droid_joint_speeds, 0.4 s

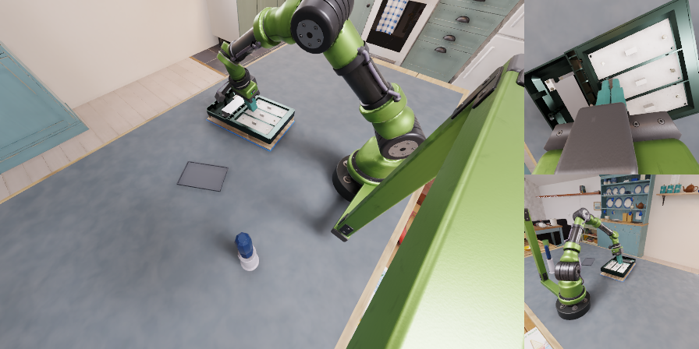R joints -34 44 -35 88 -14 67 79, 468 11 69, -2 -34 -94, -100 6 0, 6. Camera 27 448 533, 36 -41 -84, -75 -67 0

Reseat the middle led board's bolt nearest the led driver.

[0.00, 0.00, 0.00, 0.00, 0.00, 0.00, 0.00, 1.00]
